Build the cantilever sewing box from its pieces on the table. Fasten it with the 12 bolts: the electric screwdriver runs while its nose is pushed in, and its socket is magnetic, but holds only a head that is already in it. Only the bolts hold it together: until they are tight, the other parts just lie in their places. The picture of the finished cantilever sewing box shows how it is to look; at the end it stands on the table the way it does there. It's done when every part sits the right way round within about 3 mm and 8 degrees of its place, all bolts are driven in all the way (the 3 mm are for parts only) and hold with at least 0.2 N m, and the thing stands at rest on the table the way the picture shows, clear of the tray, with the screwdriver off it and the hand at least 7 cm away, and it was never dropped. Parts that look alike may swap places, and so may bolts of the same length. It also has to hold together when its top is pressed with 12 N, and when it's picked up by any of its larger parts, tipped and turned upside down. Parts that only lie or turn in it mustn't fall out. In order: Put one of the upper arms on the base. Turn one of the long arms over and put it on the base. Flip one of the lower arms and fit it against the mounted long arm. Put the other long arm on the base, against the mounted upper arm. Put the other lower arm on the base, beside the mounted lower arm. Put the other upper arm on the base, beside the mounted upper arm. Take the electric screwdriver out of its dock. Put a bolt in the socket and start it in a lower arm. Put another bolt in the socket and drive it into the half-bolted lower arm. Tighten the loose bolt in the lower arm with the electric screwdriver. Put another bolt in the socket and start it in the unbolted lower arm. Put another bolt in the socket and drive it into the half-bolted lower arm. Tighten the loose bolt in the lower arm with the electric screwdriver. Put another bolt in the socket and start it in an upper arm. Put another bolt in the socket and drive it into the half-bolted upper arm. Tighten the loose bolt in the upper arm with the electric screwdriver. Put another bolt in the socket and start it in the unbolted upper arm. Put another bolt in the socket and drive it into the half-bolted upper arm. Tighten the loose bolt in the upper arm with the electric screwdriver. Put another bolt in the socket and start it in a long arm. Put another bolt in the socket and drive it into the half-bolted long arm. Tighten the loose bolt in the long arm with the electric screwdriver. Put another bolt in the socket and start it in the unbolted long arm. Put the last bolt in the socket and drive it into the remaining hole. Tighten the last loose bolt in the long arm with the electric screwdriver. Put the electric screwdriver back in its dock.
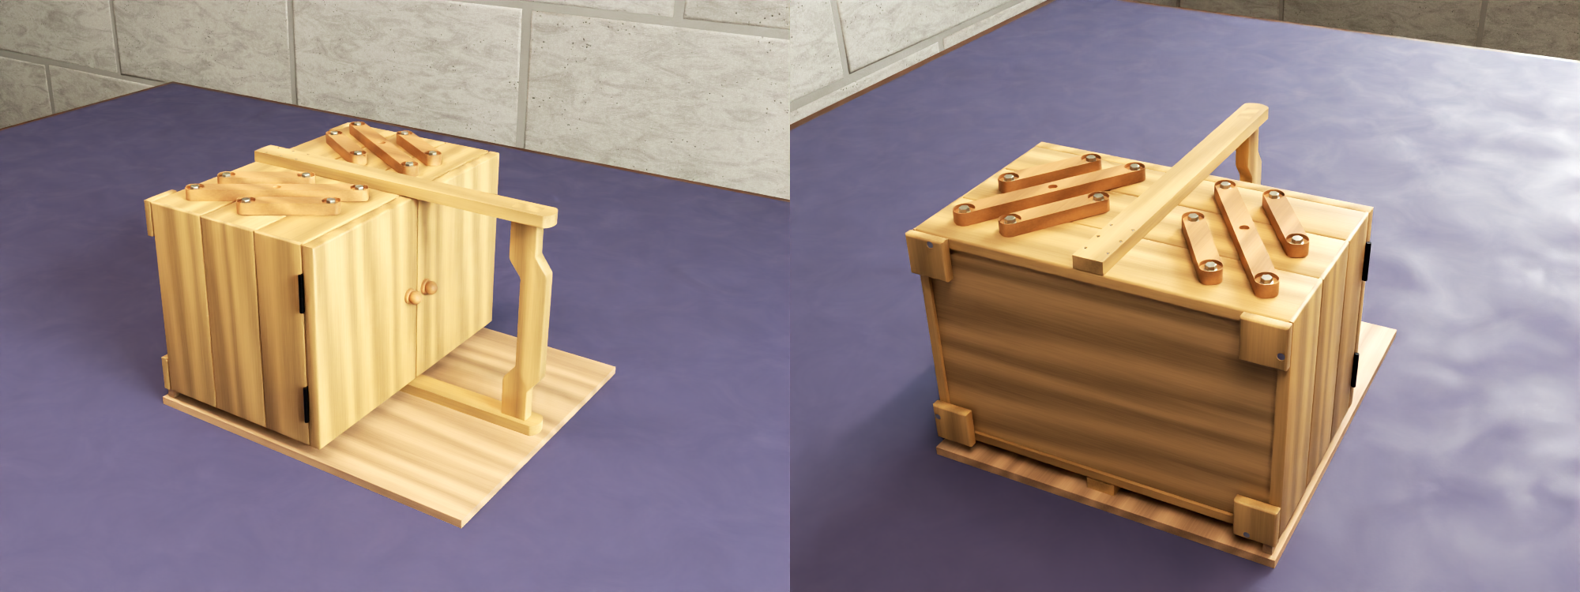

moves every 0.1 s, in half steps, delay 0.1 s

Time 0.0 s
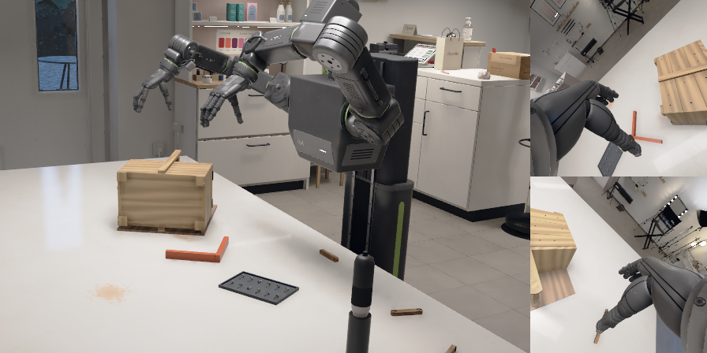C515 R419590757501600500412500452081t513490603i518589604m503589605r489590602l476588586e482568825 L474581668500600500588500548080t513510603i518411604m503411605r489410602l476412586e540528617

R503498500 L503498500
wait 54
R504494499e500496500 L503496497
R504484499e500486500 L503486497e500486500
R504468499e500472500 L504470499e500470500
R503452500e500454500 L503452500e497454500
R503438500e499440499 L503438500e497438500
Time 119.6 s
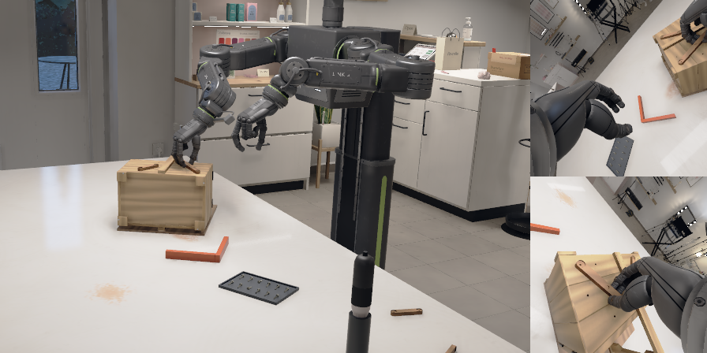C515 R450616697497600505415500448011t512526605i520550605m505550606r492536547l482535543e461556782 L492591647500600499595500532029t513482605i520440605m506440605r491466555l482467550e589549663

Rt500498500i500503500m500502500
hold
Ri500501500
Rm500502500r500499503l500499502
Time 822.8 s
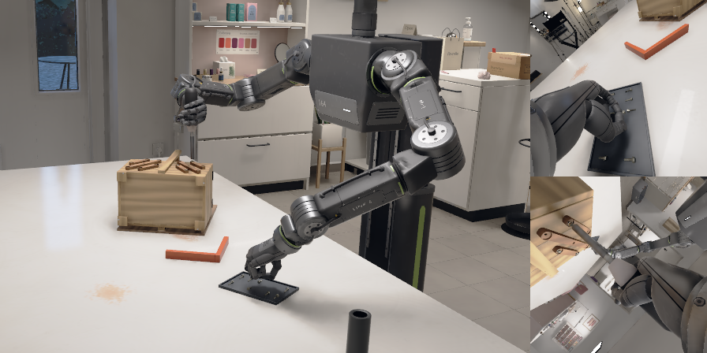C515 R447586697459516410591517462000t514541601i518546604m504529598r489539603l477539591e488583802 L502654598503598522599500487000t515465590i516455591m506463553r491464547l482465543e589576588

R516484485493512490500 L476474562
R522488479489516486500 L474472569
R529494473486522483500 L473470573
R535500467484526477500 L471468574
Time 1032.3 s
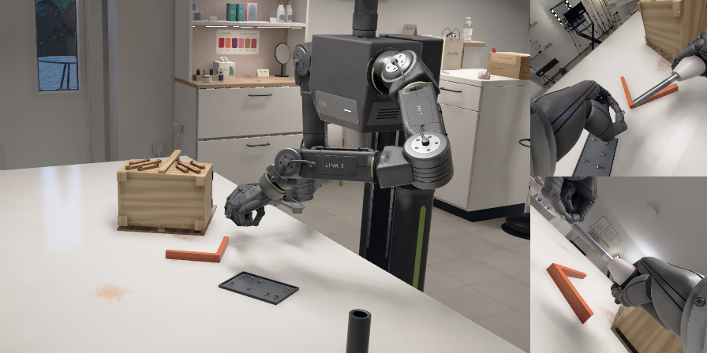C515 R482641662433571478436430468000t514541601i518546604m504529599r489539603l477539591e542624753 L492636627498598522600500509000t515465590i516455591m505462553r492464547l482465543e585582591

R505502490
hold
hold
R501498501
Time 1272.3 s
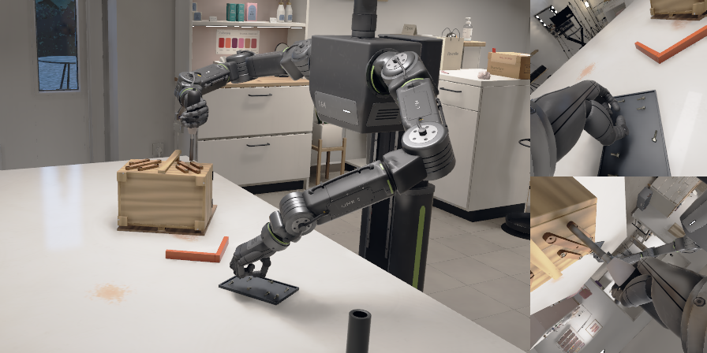C515 R448588697459519411590524464000t513540602i517546604m504529599r489539603l476540591e482562807 L496653595502598522600500493003t514472590i515449592m505463562r492467555l482467550e585577588

L499500520500506500500
L498500521
L498498518500504500500
hold
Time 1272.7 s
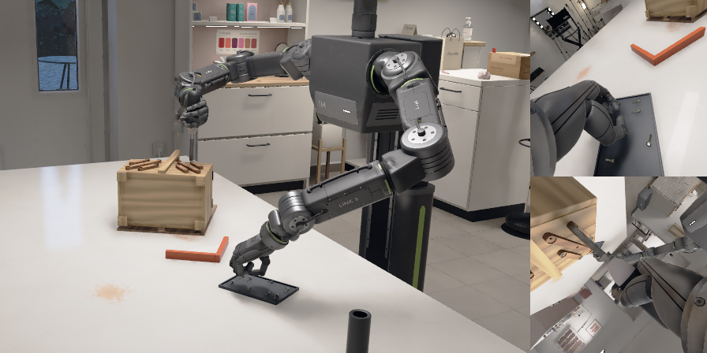C515 R448588697459519411590524464000t513540602i517546604m504529599r489539603l476540591e482562807 L495653598502598522600500491003t514472590i515449592m505463562r492467555l482467550e584577588

L500498506
hold
hold
hold
hold
hold
hold
Rt503516492
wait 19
Rt504516493
hold
hold
hold
L503500503
L501502504499498501500
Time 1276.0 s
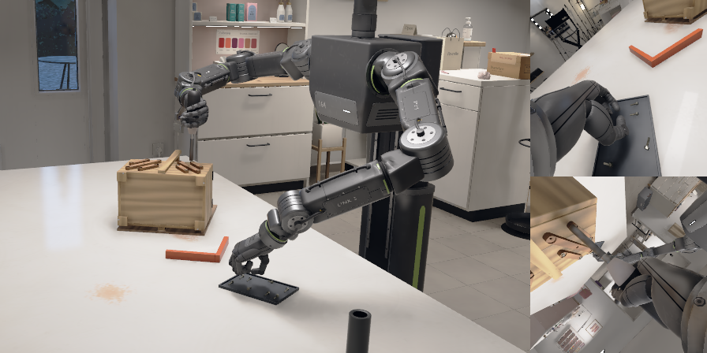C515 R448588697459519411590524464000t513540602i517546604m504529598r489539603l476540591e482562807 L495653599503598522600500490003t514472590i515449592m505463562r492467555l482467550e584577588

L503504506
Rl501498499 L503504509500496500500
L504506510500496500500
L503506511500496500500
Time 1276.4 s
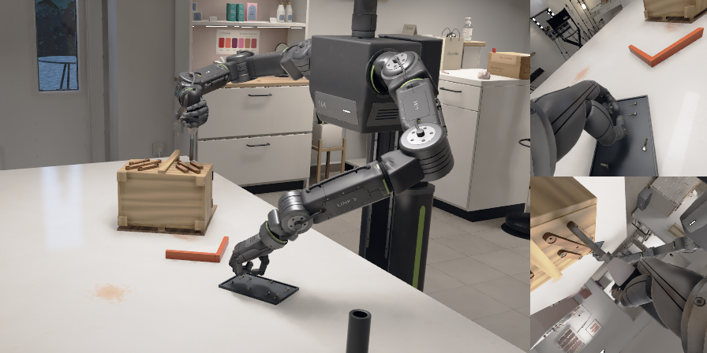C515 R448588697459519411590524464000t513540602i517546604m504529598r489539603l477539590e482562807 L495654600502598522600500492003t514472590i515449592m505463562r492467555l482467550e584578588

L503506511500496500500
Rl500499500 L503506511500496500500
Rt504517492 L503508511501496501500
L503508511501496501500
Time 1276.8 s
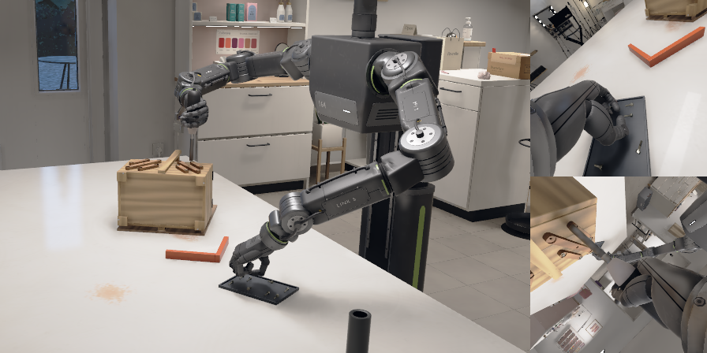C515 R448588697459519411590524464000t513540602i517546604m504529598r489539603l477539590e482562807 L495655602501598522600500494003t514472590i515449592m505463562r492467555l482467550e584578588

L504506510
L504504507500496500500
L504506504
L503508503
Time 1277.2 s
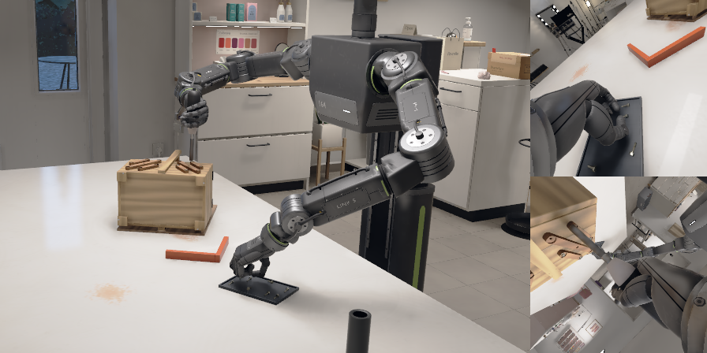C515 R448588697459519411590524464000t513540602i517546604m504529598r489539603l476539591e482562807 L496656603501598522600500496003t514472590i515449592m505463562r492467555l482467550e584579589

L503510503
L501510501
L503508500
L501506501
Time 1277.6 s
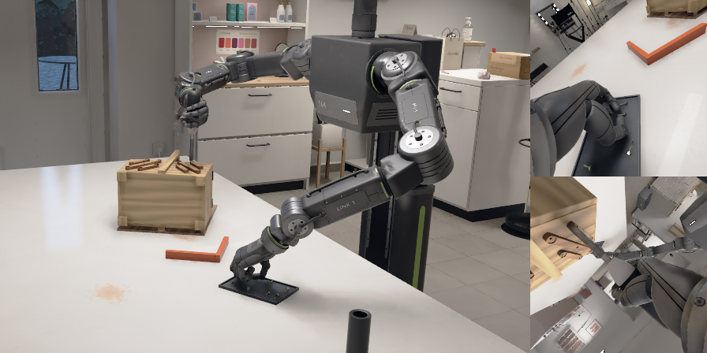C515 R448588697459519411590524464000t513540602i517546604m504529598r489539603l476539591e482562807 L496658603501598522600500497003t514472590i515449592m505463562r492467555l482467550e584580589

L501504501
hold
L501502501
L503502500
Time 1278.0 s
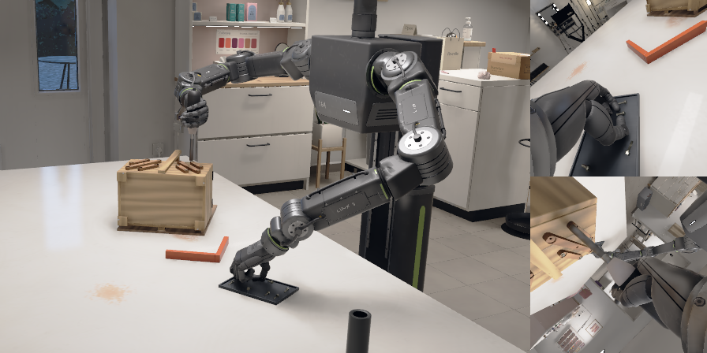C515 R448588697459519411590524464000t513540602i517546604m504529598r489539603l476539591e482562807 L496659603501597522600500497003t514472590i515449592m505463562r492467555l482467550e583580589

L503502500
L501498501
L501498501
hold
hold
Li499501500
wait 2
L503500500
L503502500t500499500i500501500
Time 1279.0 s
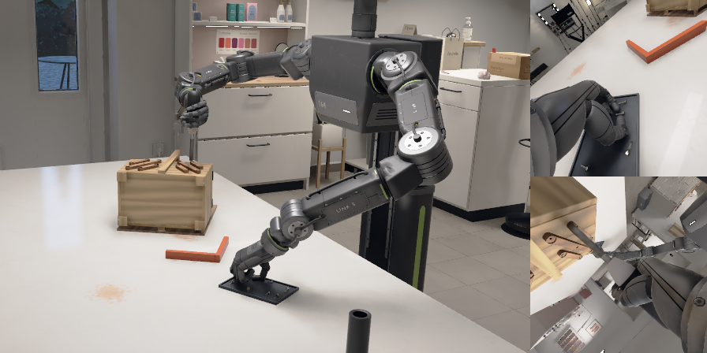C515 R448588697459519411590524464000t513540602i517546604m504529598r489539603l476539591e482562807 L496659603501598522600500497003t514472590i515449592m505463562r492467555l482467550e583580589

L503504500t501498499i501503499
Lt501495498i501505498m500500497r500500498l500500498
Lt501495498i501505498
Lt500496499r500500497
Lt500497499i500503499m500500497l501500498
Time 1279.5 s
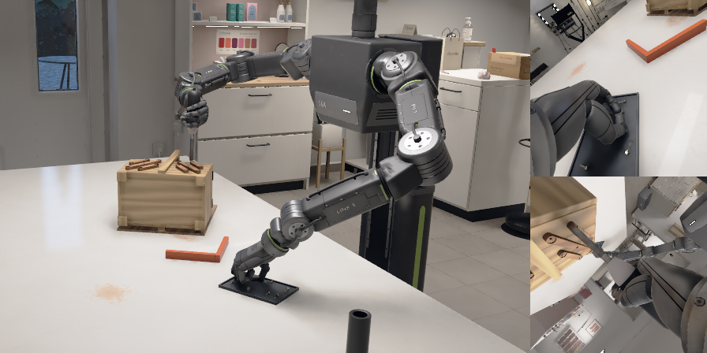C515 R448588697459519411590524464000t513540602i517546604m504529598r489539603l476539591e482562807 L496660603501597522600500497000t515467588i516454590m505463560r492467554l482467548e583580589

Lt500499500i500501500r500500498
Lm500500497r500500498l500500498
Lt500498500i500502500m500500497r500500498l500500498
Rl500499500 Lt500499500r500499498
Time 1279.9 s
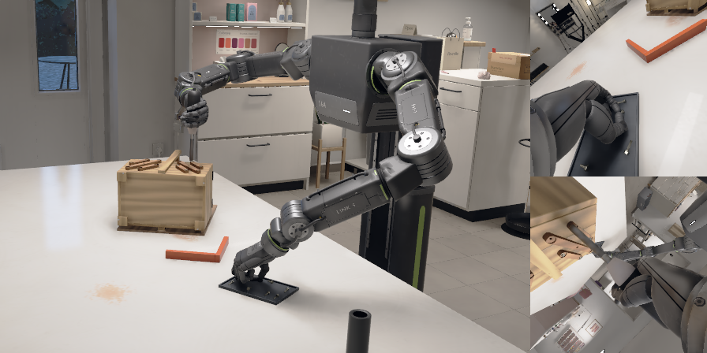C515 R448588697459519411590524464000t513540602i517546604m504529598r489539603l476539591e482562807 L496660603501598522600500497000t515466588i516455590m505463556r492467551l482467546e583580589

Lm500500499l500499499
Lt500498500
Lm500500501r500499500
hold
Rl501498499
hold
L501498501
L501494501
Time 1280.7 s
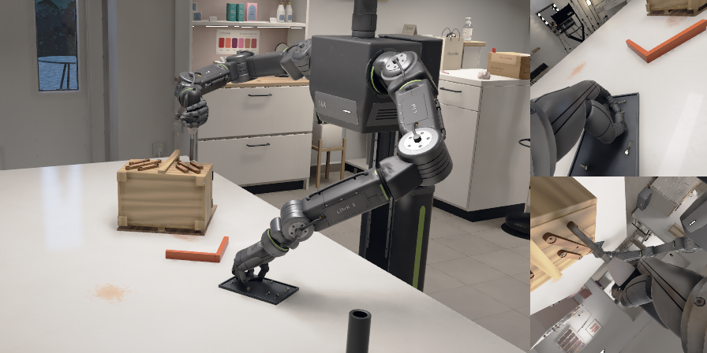C515 R448588697459519411590524464000t513540602i517546604m504529598r489539603l477539590e482562807 L496659603501598522600500497000t515466589i516455590m505463556r492465550l482466545e583580589

Rl500499500 L501488501i500503499
L500484500t500497499
L500480500t500496498i501504498m500500499r500499499
L501482501t500495498i501505498l500499499
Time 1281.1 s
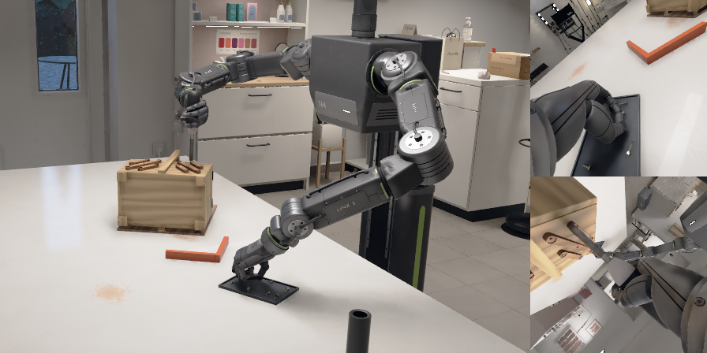C515 R448588697459519411590524464000t513540602i517546604m504529598r489539603l476540591e482562807 L496658603501598522600500497000t515466589i516455591m505463555r492465549l482466545e584579589

L503484500m500499498r500499498
L503490500l500499499
Ll500500499
Lt501495497m500500499
